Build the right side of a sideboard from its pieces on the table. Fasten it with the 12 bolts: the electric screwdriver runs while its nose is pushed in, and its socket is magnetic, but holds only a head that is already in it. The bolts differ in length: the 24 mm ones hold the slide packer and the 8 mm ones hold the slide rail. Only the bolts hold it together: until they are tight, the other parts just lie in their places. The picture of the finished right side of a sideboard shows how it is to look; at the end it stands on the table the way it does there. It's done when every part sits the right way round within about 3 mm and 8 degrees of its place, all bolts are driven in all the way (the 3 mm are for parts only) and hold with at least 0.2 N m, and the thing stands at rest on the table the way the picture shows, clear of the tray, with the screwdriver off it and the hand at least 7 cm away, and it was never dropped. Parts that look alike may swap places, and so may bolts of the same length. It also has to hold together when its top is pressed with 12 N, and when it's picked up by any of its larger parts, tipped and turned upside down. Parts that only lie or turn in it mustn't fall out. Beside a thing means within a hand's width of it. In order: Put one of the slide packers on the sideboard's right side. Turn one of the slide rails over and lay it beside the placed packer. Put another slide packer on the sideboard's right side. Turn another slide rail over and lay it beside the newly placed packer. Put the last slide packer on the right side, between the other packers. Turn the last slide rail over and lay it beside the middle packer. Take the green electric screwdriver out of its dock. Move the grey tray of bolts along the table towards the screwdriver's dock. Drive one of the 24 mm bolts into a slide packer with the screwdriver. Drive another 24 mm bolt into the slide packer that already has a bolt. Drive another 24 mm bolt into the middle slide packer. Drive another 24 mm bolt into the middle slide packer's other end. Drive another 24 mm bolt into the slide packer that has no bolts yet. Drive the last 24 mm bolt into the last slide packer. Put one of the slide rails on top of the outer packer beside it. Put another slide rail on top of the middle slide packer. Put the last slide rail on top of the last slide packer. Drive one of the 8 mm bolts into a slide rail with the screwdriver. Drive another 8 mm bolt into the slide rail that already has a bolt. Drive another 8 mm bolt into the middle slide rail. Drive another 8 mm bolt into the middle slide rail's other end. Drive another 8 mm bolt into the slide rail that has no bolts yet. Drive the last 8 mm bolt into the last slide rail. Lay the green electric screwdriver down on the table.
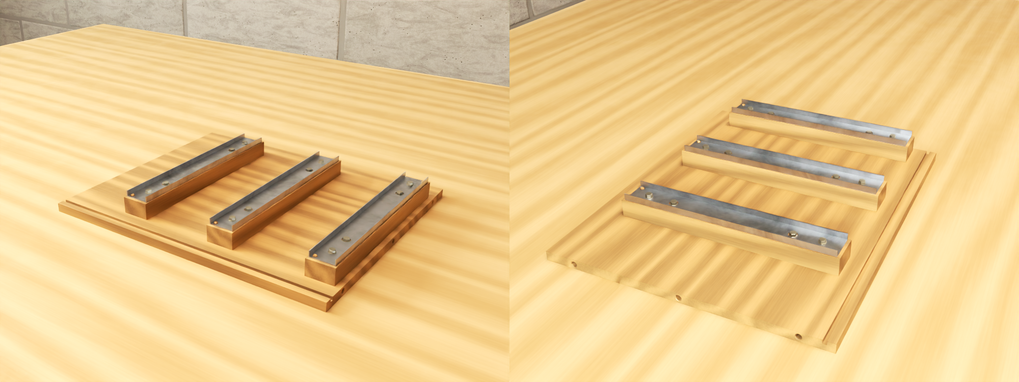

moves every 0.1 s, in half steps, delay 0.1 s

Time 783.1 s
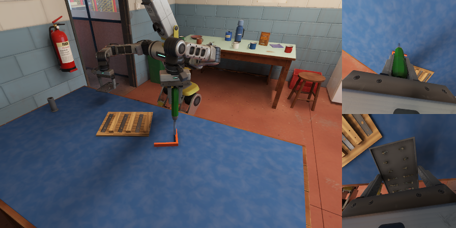C533 R389649562500600500405500531096e383604633 L506600422500600499401500488028e548569477

R502494486500498500500 L520498501
hold
L502496501500498500500
L502496501
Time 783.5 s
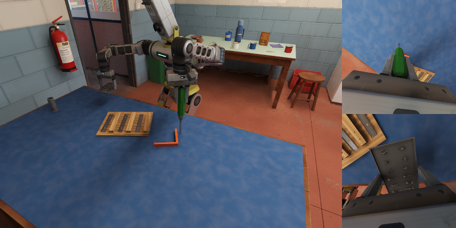C533 R389649560500600500405500530096e382605631 L509600423500600499401500487028e550569477

R501494498500498500500 L502498501
hold
hold
hold
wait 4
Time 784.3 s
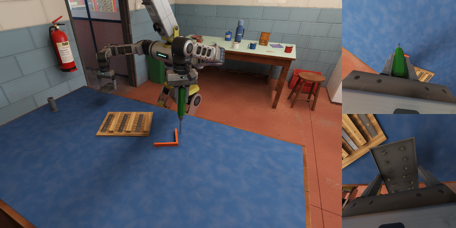C533 R389649560500600500404500529096e382605631 L509600422500600499401500487028e550569477

hold
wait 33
R500496503500498500500
R499502504500492500500
R496512507500486500500
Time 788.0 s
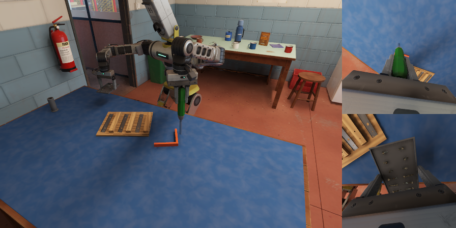C533 R389650560501600500404500528096e382605631 L509600422500600499401500487028e550569477

R492520512500478500500
R491526516500472500500
R490530518499468502500
R489532517497466500500
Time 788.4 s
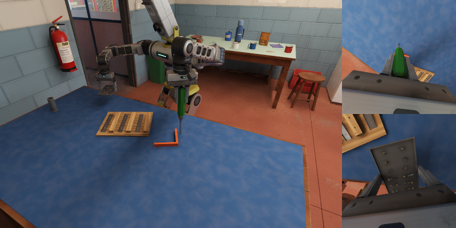C533 R387656563500600500400500510096e383606634 L509600423500600499401500487028e550569477

R489532519498466499500
R489534519500466500500
R490534518500464500500
R489532517500466500500
